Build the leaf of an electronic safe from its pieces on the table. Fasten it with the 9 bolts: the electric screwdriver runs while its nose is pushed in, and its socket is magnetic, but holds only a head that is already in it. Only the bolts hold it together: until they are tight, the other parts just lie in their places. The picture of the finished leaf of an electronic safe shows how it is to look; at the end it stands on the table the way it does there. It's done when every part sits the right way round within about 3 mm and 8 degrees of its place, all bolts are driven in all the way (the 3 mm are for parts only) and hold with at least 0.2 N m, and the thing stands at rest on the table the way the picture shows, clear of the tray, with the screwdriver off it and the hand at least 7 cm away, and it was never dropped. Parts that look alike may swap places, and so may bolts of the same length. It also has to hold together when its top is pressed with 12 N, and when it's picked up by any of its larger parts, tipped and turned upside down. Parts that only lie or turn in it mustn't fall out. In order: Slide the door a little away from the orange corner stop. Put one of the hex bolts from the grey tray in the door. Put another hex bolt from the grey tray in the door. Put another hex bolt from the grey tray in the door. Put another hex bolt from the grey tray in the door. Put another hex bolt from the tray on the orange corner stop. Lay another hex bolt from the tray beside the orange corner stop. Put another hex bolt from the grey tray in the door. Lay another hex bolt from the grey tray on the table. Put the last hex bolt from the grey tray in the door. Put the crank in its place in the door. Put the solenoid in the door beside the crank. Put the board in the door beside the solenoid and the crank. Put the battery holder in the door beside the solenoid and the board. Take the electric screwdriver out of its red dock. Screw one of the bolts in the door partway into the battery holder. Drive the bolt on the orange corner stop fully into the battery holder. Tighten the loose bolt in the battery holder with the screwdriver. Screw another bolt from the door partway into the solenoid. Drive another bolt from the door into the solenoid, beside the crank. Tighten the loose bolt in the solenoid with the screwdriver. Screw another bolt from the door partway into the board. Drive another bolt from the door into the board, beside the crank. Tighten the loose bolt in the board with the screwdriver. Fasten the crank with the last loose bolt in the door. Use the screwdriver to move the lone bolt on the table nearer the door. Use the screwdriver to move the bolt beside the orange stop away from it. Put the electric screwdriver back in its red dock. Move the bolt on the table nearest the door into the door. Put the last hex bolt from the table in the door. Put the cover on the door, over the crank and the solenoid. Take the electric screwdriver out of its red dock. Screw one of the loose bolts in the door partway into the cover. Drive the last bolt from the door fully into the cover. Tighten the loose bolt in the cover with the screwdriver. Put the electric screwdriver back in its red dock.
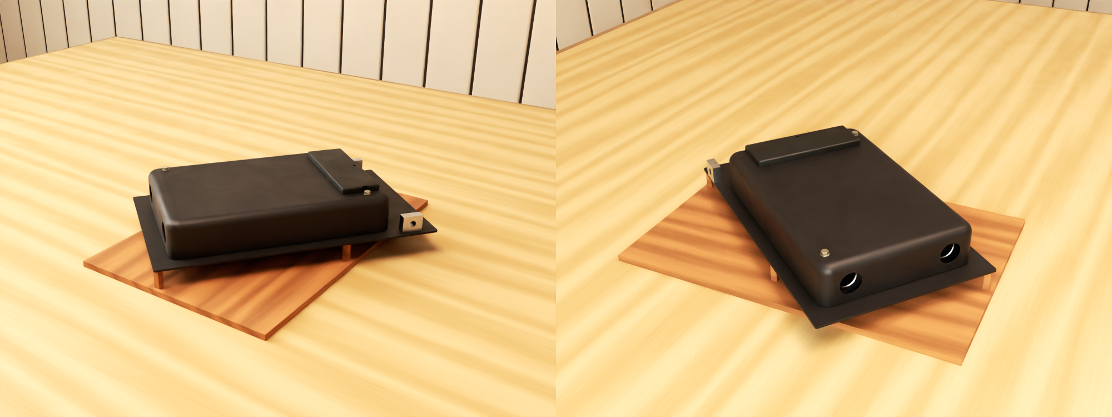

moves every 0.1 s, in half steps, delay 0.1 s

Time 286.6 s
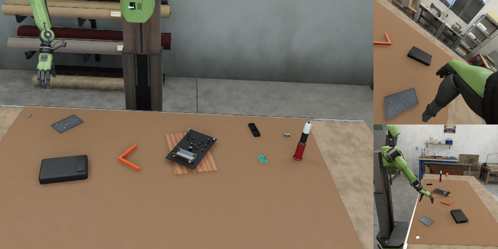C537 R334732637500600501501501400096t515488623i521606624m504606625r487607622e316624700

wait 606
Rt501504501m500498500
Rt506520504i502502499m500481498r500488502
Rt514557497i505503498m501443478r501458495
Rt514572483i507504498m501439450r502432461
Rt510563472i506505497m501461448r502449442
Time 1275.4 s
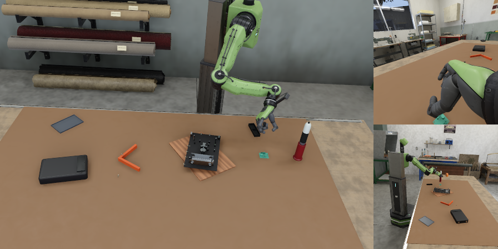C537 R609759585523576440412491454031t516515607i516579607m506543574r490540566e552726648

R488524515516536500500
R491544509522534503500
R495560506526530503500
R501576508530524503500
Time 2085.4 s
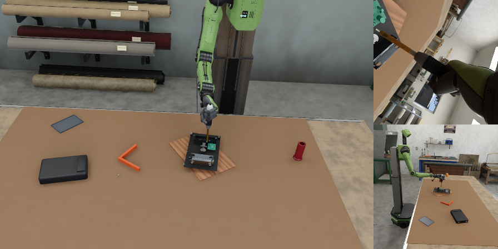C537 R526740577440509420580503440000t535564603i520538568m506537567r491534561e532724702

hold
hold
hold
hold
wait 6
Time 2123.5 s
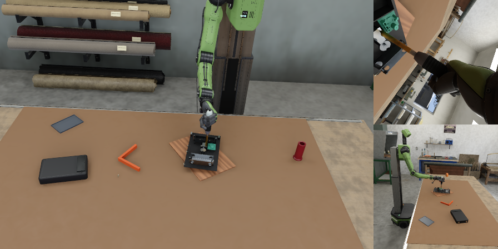C537 R526748577441508420580504441000t535564603i520538568m506537567r490534561e533724701

R500500500
hold
R500502500
hold
R500504502m499509492
R498506500
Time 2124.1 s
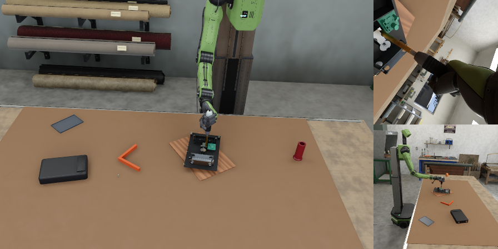C537 R526748577441508420580504441000t535564603i520538568m506537567r490534561e533724700

R498508500
R498508500
R496508501
hold
hold
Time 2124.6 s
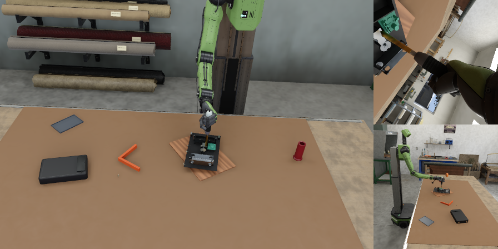C537 R526749577440509420580503440000t535564603i520538568m505537567r490534561e533723700

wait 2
Rm501509492
hold
R499508502
Ri501507491
R500508500
hold
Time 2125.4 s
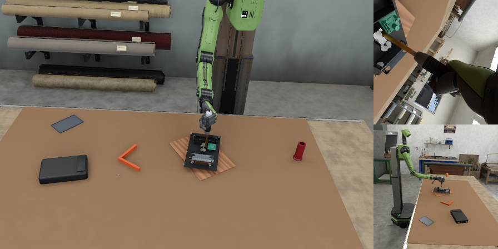C537 R525749577440509420580503440000t535564603i520538568m506537567r490534561e533723700

R500508500m500509491
R500508500
hold
R498508500
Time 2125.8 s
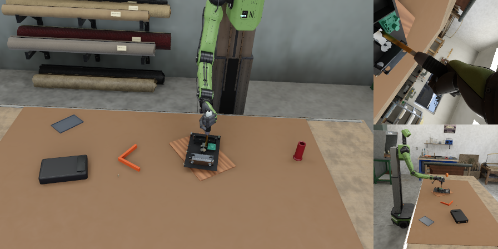C537 R526749577440509420580504440000t535564603i520538568m506537567r490535561e533723700

hold
hold
hold
hold
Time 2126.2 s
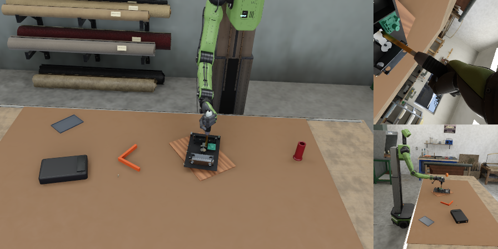C537 R526749577440509420580504440000t535564603i520538568m506537567r490535561e533723700

Rm499509491
Ri501507490
hold
hold
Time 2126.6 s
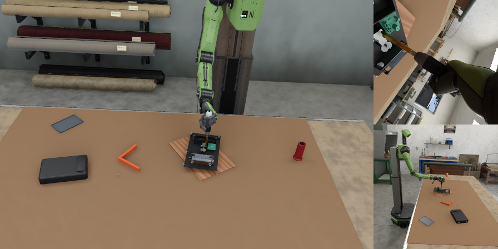C537 R526749577440509420580503440000t535564603i520538568m505537567r490535561e533723700

hold
Rm500509492
hold
hold
hold
hold
Rm501509491
hold
R498506500
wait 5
Rm500509492
R498508499
hold
